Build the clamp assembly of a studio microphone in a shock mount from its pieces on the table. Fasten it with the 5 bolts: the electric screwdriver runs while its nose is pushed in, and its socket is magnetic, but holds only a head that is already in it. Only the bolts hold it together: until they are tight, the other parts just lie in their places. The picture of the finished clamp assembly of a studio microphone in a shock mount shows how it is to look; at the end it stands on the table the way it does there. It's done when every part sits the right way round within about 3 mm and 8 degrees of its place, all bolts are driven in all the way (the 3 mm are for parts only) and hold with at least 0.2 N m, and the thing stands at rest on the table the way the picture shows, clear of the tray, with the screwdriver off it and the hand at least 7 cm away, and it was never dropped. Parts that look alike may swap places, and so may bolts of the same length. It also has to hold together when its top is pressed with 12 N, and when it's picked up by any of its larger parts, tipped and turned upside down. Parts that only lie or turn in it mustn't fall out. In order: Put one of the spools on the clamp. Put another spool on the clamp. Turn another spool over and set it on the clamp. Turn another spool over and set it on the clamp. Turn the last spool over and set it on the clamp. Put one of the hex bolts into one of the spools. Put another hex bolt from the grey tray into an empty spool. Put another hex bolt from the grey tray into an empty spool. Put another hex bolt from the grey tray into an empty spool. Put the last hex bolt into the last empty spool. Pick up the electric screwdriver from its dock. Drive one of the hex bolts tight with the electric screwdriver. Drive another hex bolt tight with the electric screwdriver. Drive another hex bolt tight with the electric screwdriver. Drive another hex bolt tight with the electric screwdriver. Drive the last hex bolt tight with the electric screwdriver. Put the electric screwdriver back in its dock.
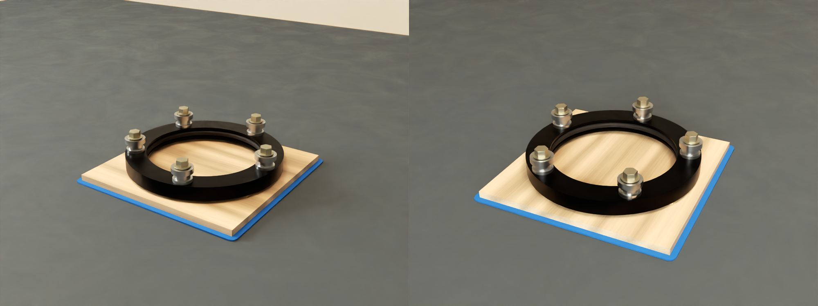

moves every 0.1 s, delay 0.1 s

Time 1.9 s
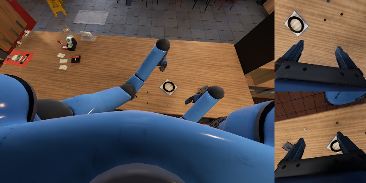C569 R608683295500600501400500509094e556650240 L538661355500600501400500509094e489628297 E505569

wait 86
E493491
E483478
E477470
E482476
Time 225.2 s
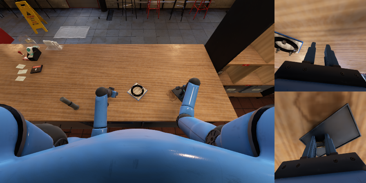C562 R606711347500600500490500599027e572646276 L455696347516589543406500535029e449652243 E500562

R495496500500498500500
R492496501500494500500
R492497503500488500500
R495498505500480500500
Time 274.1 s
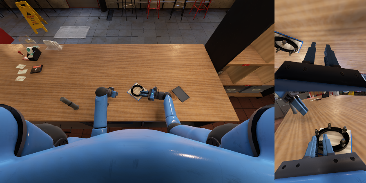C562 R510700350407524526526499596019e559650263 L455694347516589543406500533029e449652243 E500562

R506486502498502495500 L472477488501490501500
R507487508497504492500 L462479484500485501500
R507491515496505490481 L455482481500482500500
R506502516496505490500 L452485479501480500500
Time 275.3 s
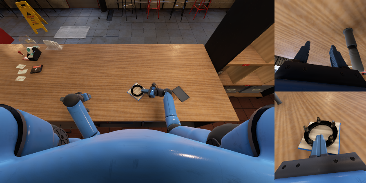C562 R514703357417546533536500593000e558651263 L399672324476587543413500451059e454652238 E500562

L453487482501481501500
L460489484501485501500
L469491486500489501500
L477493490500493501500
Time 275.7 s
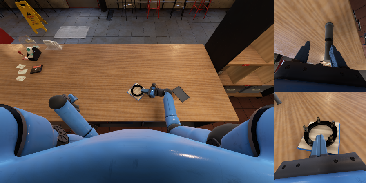C562 R514703357417546533537499593000e558651263 L381667316466587536428501431059e450652244 E500562

L485496493500496500500
L492498497
L497499499
hold
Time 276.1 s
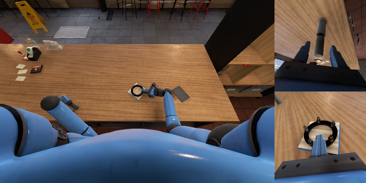C562 R514703357417546533537499593000e558651263 L375666314464587535431501427059e448652246 E500562

hold
hold
L500500500500499500500
hold
hold
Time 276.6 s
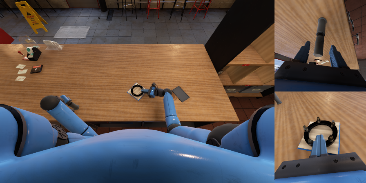C562 R514703357417546533537499593000e558651263 L375666314463587534432500427059e448652246 E500562

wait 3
L499501501
L497504503
L493509507
L489514511
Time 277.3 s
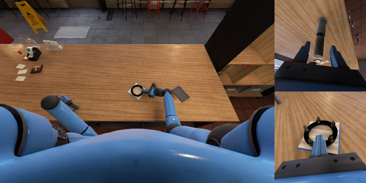C562 R514703357417546533537499593000e558651263 L373668315464587534432500427059e447652247 E500562

L487517513
L486518513
L487516512
L490512509
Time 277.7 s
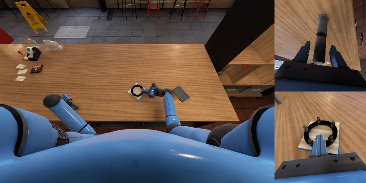C562 R514703357417546533537499593000e558651263 L368676321464587534432500427059e444652250 E500562

L493509506
L495505504
L497502502
L499501501
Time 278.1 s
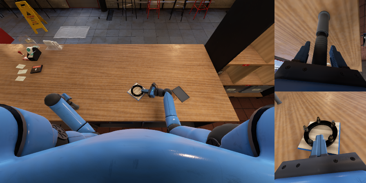C562 R514703357417546533537499593000e558651263 L365678323464587534432500427059e442652251 E500562

hold
L501500500500500501467
hold
hold
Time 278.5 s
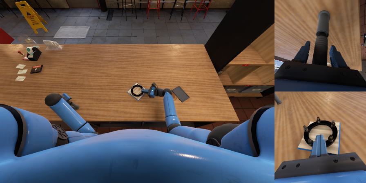C562 R514703357417546533537499593000e558651263 L365679323463586534432500427059e443652251 E500562

hold
hold
hold
hold
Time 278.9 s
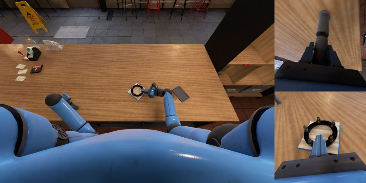C562 R514703357417546533537499593000e558651263 L365679323463586534432500427038e443652251 E500562

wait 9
R500503500
R500505500
R500505500
R500503500
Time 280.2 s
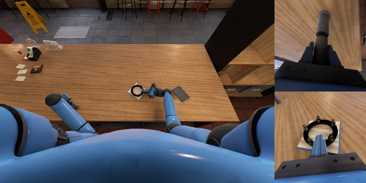C562 R514704357417545533536499593000e558650263 L365679323463586534432500427038e443652251 E500562

R500503499
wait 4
R500504499
R500505499
hold
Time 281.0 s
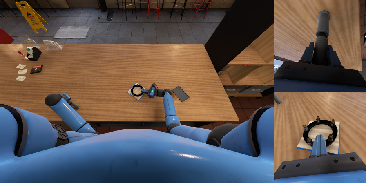C562 R514704358417545533537499593000e558650264 L365679323463586535432500427038e443652251 E500562

hold
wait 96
L500499500
L500493500
L500484500
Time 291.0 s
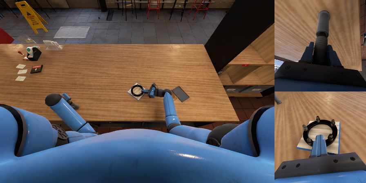C562 R514704358417545533537499593000e558650264 L365678323463586534432500427038e443652251 E500562

L500470501
L500459501
L502452501
L507449502500501499500
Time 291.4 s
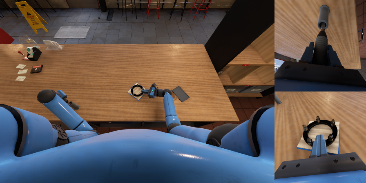C562 R514704358417545533537499593000e558650264 L366662323463586534432500427038e438651256 E500562

L523462506501504497500
L542480510503508495500
L553493511505511494500
L557500512506513493500
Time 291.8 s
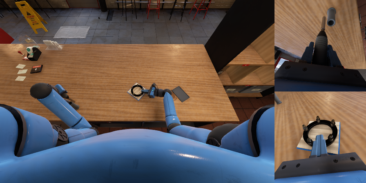C562 R514704358417545533537499593000e558650264 L381651326472587541425507434038e439651257 E500562

L557503512507515491500
L557504512507516490500
L556504513507517489500
L555505515508519489500
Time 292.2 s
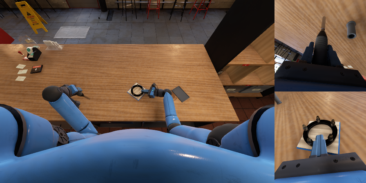C562 R514704358417545533537499593000e558650264 L406653331495584554414524455038e446652249 E500562

L555506515509519488500
L555507515509519488500
L555507516508519489500
L555506517508519489500
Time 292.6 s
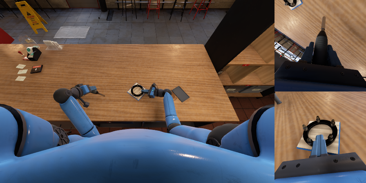C562 R514704358417545533537499593000e558650264 L429656337525576561411542484038e450652244 E500562

L554507517508518488500
L553507517508517489500
L553506518508517490500
L554506518507516490500
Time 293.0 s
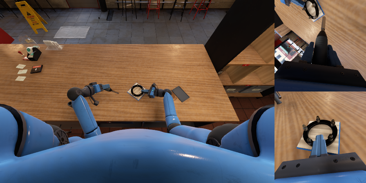C562 R514704358417545533537499593000e558650264 L450659344549564559417555509038e451652242 E500562

L553506518506515490500
L551507518506513491500
L546506517505511493500
L541504514504509494500
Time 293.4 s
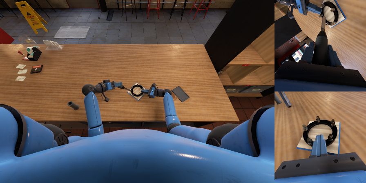C562 R514704358417545533537499593000e558650264 L475662352570551551430563533038e449652247 E500562

L534503512503507495500
L527502510503505496500
L520501507502504497500
L514500505
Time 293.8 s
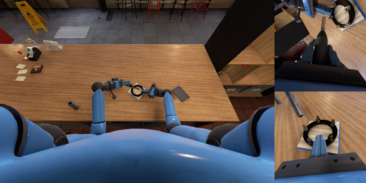C562 R514704358417545533537499593000e558650264 L487664356577545546437566541038e449652251 E500562

L508500503500501499500
hold
hold
hold
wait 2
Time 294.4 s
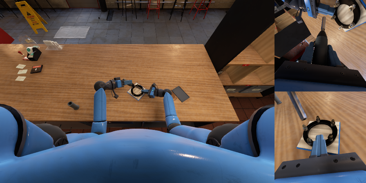C562 R514704358417545533537499593000e558650264 L489664357577544546438566542038e449652252 E500562

hold
hold
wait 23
L502500503501500501500
L505501505501501503500
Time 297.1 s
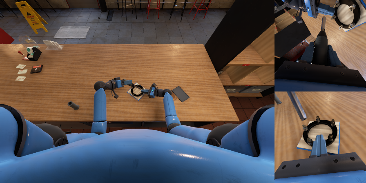C562 R514704358417545533537499593000e558650264 L489664357577544546437566542038e449652253 E500562

L510500508501503507500
L515499510502505512500
L520497510503507516500
L522496510503507519500
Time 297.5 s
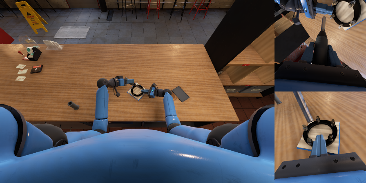C562 R514704358417545533537499593000e558650264 L494664361573553543431555548038e450651260 E500562

L524497509503507520500
L525498508503508519500
R500504499 L526500508503508519500
L526501507503508519500
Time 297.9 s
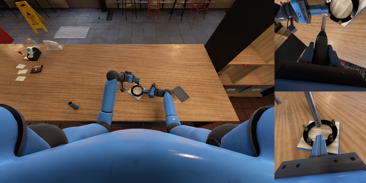C562 R514704358417545533537499593000e558650264 L505663364559571538425531558038e455649271 E500562

L525502506503507518500
L523504505503507517500
L519506504503506514500
L515507503502504511500
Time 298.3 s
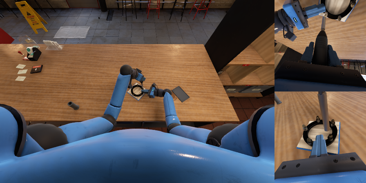C562 R514704358417545533537499593000e558650264 L516665367541583537426507567038e463645278 E500562

L509506501501502506500
L503505501500501502500
R499505499 L500504501
hold
